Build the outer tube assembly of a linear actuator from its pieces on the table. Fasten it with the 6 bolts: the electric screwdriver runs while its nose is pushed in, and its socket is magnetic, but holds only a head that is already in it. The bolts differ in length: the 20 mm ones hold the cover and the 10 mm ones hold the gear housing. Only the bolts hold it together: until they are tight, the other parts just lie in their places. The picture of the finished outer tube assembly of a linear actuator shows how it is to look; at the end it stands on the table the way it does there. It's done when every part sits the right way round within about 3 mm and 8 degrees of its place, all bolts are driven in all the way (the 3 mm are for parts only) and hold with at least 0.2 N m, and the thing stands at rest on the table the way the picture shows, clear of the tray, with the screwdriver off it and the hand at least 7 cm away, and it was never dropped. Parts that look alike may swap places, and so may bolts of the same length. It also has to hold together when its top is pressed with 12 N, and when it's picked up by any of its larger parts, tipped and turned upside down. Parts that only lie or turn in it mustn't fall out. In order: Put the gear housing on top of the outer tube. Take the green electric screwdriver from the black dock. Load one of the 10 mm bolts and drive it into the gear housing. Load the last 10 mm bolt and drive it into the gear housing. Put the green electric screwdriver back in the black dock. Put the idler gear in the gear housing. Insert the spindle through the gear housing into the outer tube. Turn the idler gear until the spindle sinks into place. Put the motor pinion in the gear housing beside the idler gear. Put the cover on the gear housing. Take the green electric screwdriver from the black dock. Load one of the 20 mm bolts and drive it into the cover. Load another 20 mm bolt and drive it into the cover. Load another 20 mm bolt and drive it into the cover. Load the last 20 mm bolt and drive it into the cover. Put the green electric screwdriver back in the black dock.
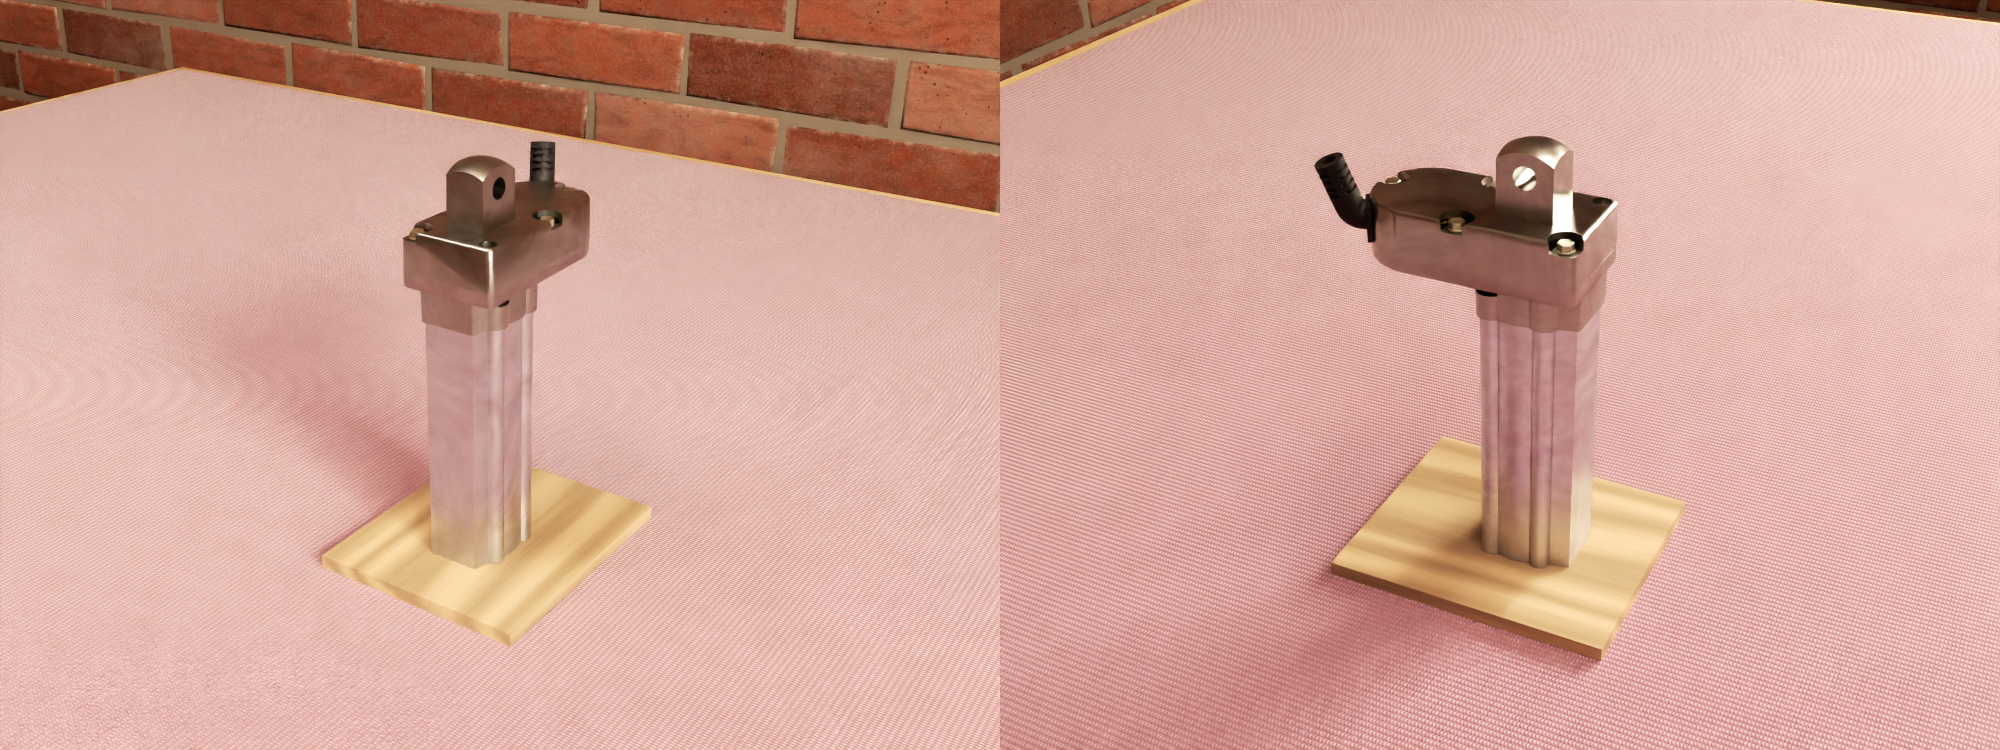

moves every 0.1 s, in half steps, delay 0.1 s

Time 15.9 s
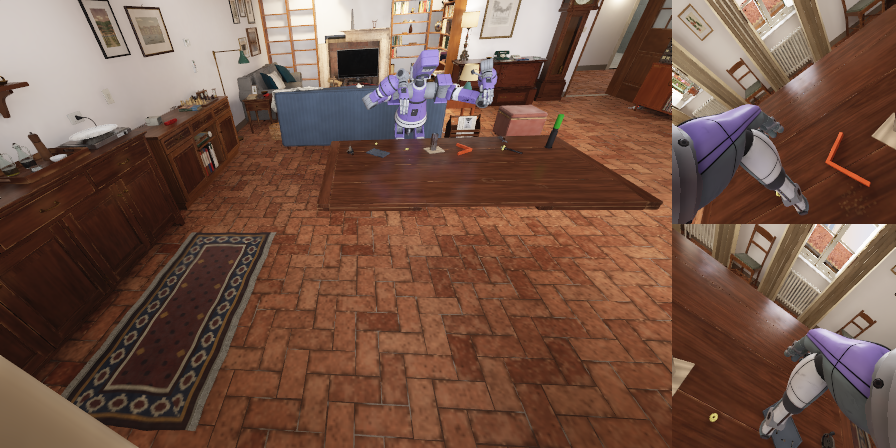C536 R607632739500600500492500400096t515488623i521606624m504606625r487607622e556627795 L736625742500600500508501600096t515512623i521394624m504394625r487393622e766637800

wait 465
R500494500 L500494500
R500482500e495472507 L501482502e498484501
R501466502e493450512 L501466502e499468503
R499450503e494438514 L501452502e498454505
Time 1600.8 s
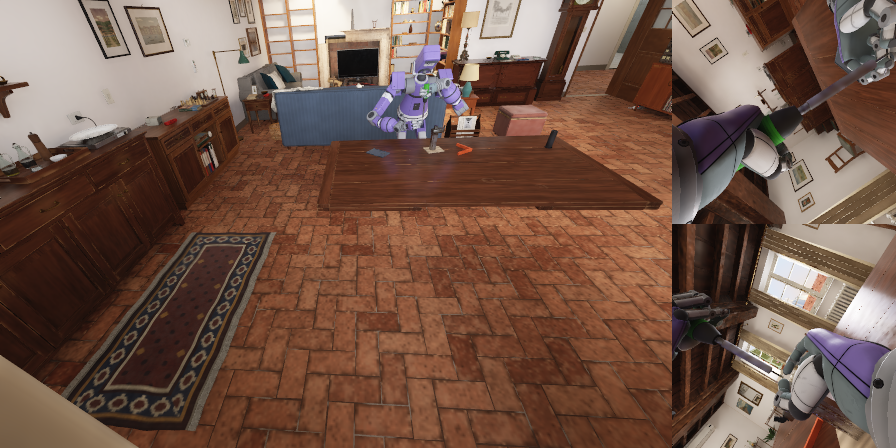C536 R647656756591472469465487407003t518534606i518561607m507544567r490542560e570675852 L639613742466510406594492466000t514461623i517453624m506460576r490462573e727650804

Rm500500502r500499504 Lt508474488
Rm500500502r500499503
Rm500500502 L500496500
Rr500500501 L500488500
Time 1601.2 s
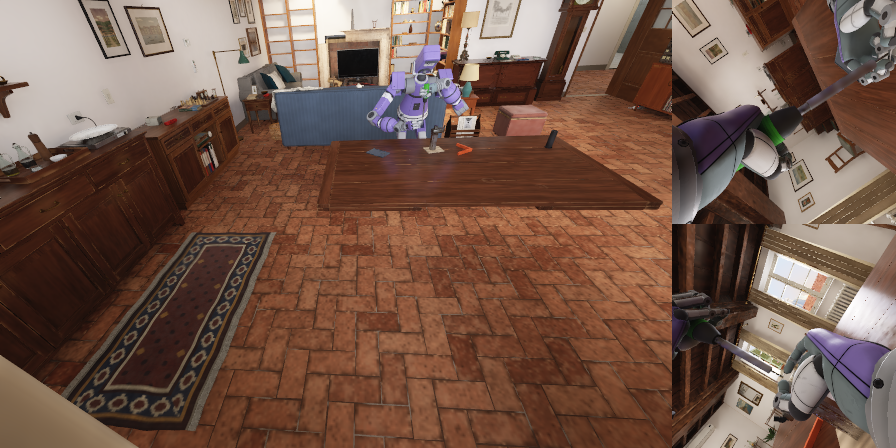C536 R647656756591472469465487407004t518533606i518562607m507543572r490540565e570675853 L639613742466510406594492466000t514461623i517453624m506460576r490462573e727650804

L501480502
L501476502
L500476500
L500486500
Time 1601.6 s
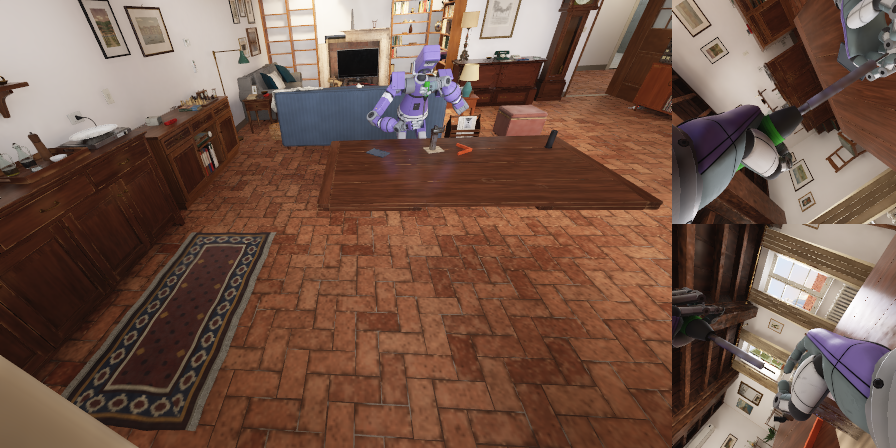C536 R647656756591472469465487407004t518533606i518562607m507543574r490540566e570675853 L639609742466510406594492466000t514461623i517453624m506460576r490462573e727648803

hold
L501498502
hold
hold
hold
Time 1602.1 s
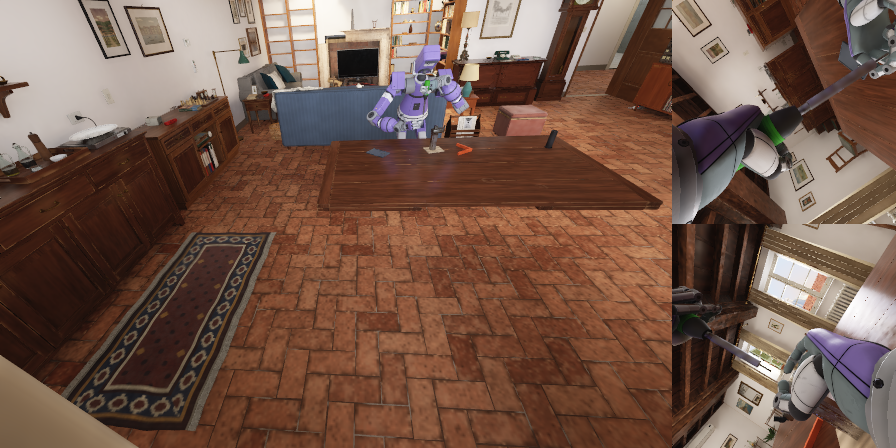C536 R647656756591472469465487407004t518533606i518562607m507543574r490540566e570675853 L639608742466511406594492466000t514461623i517453624m506460576r490462573e727647802

hold
hold
hold
hold
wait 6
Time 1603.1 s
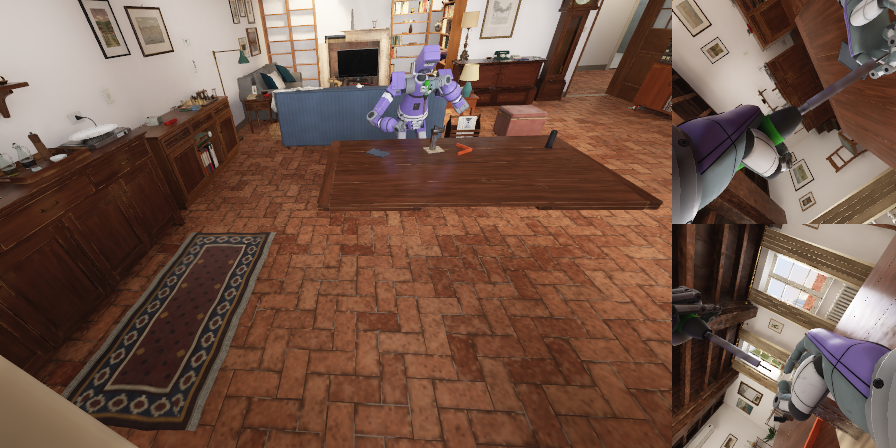C536 R647656756591472469465487407004t518533606i518562607m507543574r490540566e570675853 L639608742466510406594492466000t514461623i517453624m506460576r490462573e727647802

hold
hold
hold
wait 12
R496502502 L502498499
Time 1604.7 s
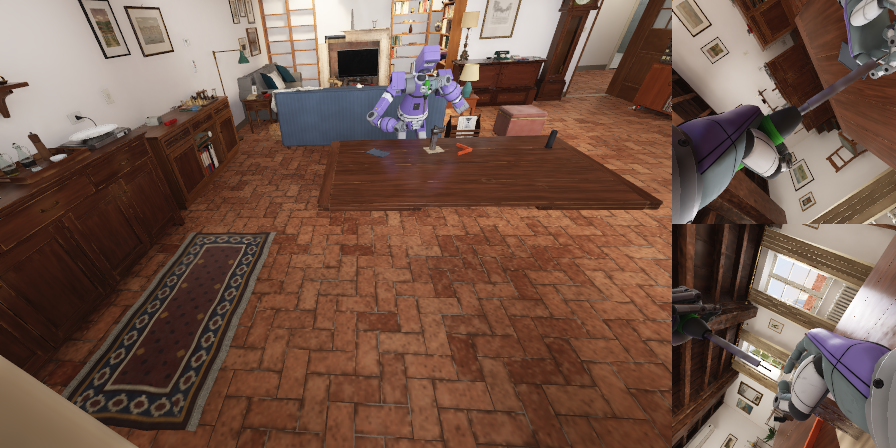C536 R647656756591472469465487407004t518533606i518562607m507543574r490540566e570675853 L639608742466510406594492466000t514461623i517453624m506460576r490462573e727647802

R483506506 L507490492
R471510505502498504500t500496500i500503500 L515488481
R475516490504490512500t499491501i499509500 L531504463
R484524472507482519500t498486501i498514500 L547526446
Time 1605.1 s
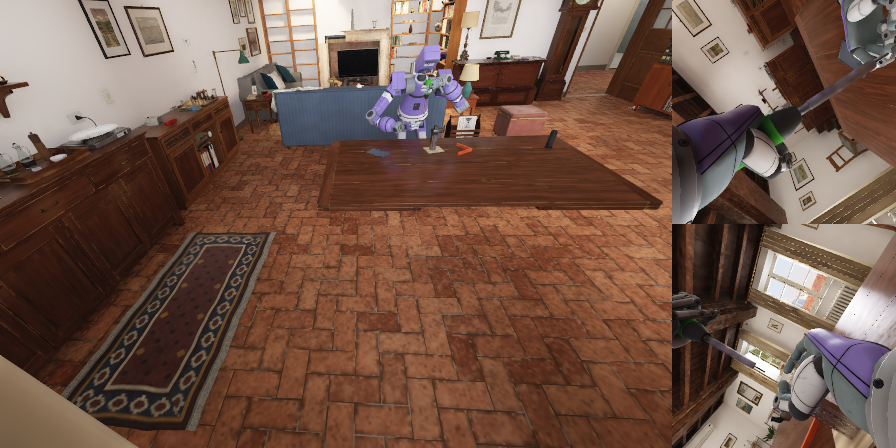C536 R644657756591472470465487407005t518533606i518562607m507543574r490540566e567672853 L640607741466510406594492466000t514461623i517453624m506460576r490462573e727645802

R489526461508478525500t497488501i498512500 L555540435
R494526456510476529500t499492500 L549544440501500502500
R496526455511476530500 L531544463
R498526454511476528500 L513538487
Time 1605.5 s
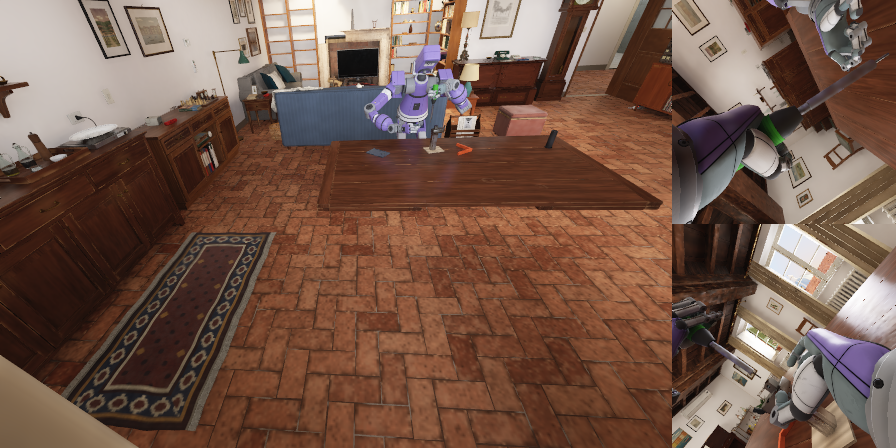C536 R642664749598490483482487402027t515518607i516576608m507543574r490540566e562656842 L651614728466510406594492466000t514461623i517453624m506460576r490462573e733648804

R499524453511476528500 L504520498
R499524453511476528500 Li505524487
R501524457509478527500
R501520462508480525500
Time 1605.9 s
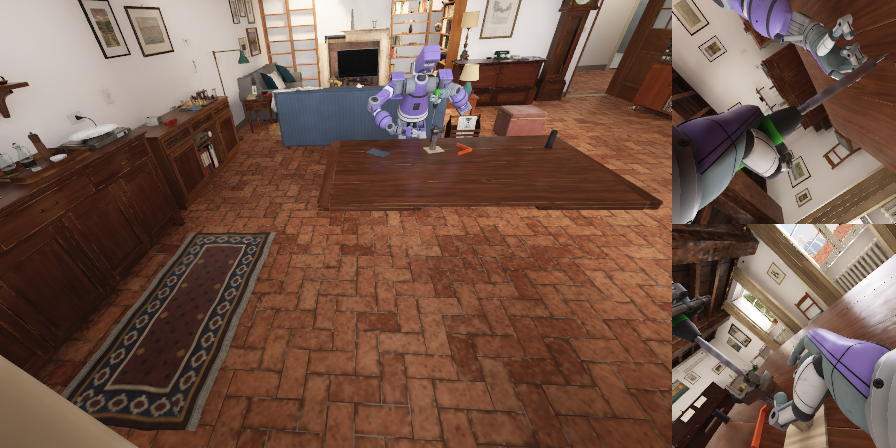C536 R641670740599511501502493400028t516517607i516577608m507543574r490540566e568640827 L653619726466510406594493466000t514461623i517453624m506460576r490462573e734651805

R501516470508486521500 Li505525486
R501510479505490515500
R500506491
R501502497
